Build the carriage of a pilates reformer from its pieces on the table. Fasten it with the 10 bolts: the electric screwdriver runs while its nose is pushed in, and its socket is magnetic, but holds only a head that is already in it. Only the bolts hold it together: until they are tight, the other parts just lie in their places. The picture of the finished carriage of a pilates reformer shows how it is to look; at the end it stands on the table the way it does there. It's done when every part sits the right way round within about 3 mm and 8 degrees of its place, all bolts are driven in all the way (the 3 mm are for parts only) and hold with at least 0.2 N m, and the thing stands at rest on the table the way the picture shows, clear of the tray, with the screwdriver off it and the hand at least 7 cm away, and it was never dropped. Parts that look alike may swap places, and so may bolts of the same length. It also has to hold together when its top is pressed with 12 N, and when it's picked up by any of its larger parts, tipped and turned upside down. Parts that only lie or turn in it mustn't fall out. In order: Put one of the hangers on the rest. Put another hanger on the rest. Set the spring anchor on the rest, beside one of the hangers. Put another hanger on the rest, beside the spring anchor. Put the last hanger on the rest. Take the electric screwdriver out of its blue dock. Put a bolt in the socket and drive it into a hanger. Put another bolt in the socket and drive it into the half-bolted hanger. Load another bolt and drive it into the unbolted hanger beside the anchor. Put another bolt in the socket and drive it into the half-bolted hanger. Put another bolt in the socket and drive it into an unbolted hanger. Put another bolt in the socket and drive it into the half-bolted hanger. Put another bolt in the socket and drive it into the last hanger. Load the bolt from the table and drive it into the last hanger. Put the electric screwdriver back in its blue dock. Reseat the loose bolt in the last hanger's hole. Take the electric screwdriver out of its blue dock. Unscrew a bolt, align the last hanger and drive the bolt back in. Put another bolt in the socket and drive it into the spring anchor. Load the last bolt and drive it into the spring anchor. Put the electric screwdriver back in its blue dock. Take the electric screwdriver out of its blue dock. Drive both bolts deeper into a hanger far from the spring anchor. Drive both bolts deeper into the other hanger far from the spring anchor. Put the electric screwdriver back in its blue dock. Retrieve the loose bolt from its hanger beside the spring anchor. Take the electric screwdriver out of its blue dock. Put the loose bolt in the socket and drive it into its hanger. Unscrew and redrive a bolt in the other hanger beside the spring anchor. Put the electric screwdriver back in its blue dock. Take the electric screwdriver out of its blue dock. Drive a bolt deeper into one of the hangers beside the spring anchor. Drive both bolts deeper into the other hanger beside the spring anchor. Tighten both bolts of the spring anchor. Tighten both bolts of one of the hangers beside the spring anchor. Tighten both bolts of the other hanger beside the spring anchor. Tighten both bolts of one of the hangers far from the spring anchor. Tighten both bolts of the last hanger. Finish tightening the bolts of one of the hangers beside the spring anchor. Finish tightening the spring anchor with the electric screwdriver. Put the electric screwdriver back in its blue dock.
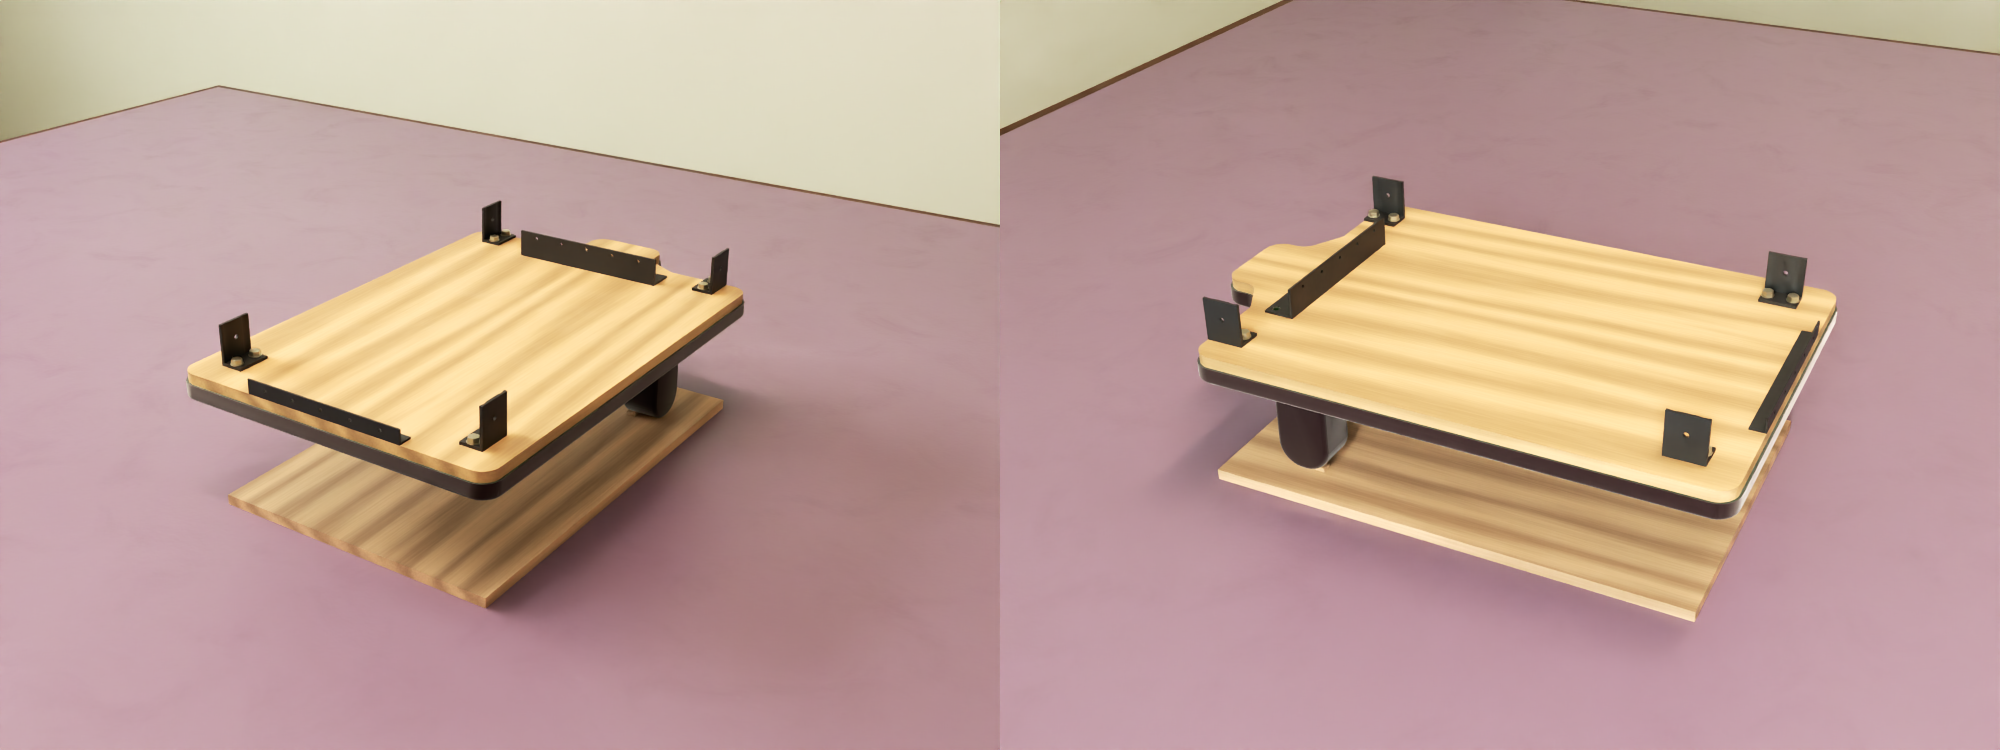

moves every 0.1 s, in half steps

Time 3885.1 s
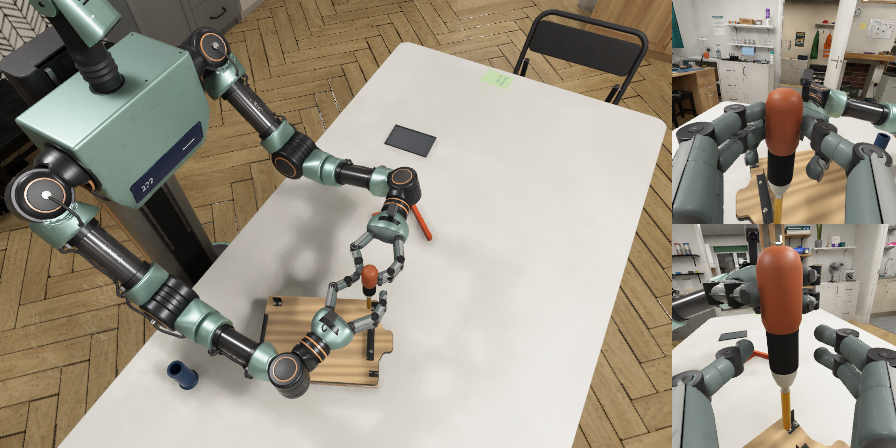C556 R507714353566498575575501434056t500463646i512535647m488536647e400719349 L509702356464501407407498536027t500522644i512478646m488478646e462716450

hold
hold
hold
hold
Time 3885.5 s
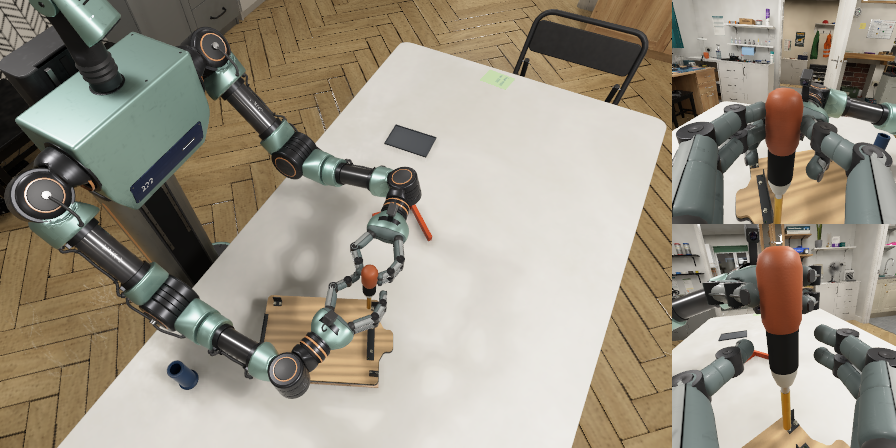C556 R507714353566498575575501434056t500463646i512535647m488536647e400719349 L509702356464501407407498536027t500522644i512478646m488478646e462716450

hold
hold
hold
hold
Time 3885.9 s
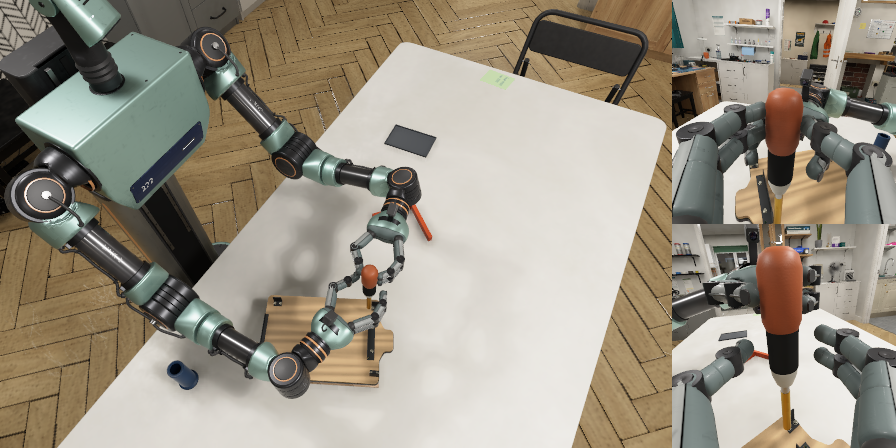C556 R507714353566498575575501434056t500463646i512535647m488536647e400719349 L509702356464501407407498536027t500522644i512478646m488478646e462716450

hold
hold
hold
hold
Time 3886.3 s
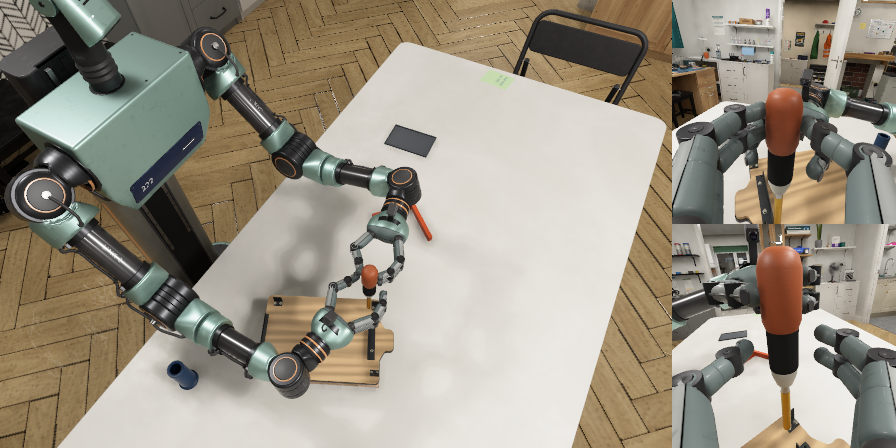C556 R507714353566498575575501434056t500463646i512535647m488536647e400719349 L509702356464501407407498536027t500522644i512478646m488478646e462716450

hold
hold
hold
Rt500505500i500495500m500496500
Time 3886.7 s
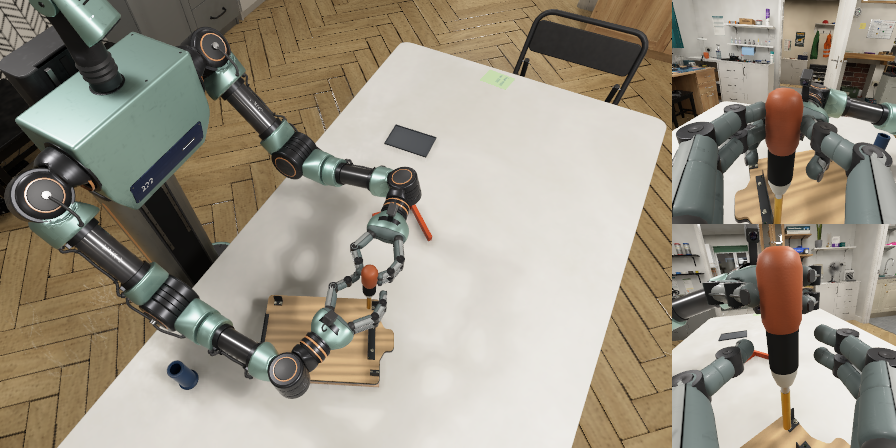C556 R507714353566498575575501434055t500463646i512535647m488536647e400719349 L509702356464501407407498536027t500522644i512478646m488478646e462716450

R502498506m500495500 L502496506
R508500511502500499500t500505500m500495500 L508498511
R512508513t500504499i500497499 L511504512
R510516513502500499500t500510498i500492499m500493499 L510512510
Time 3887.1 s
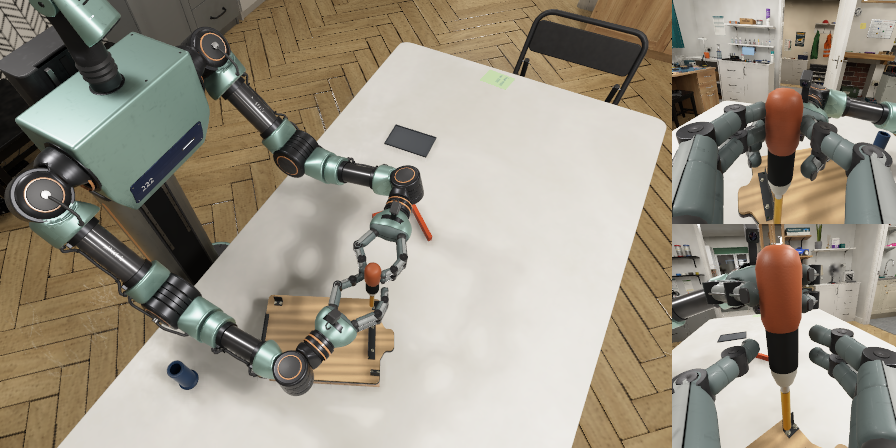C556 R509716354566497575575501434044t500469645i512530646m488531647e401718350 L511703358464501407407498536027t500522644i512478646m488478646e464715451

R503518508t500520494i500484496m500485496 L504516505498500501500
R500514503t500530488i500476493m500476493 L498514501
R497508500t500530486i500475491m500475491 L497508500
Rt500528487i500476492m500478493
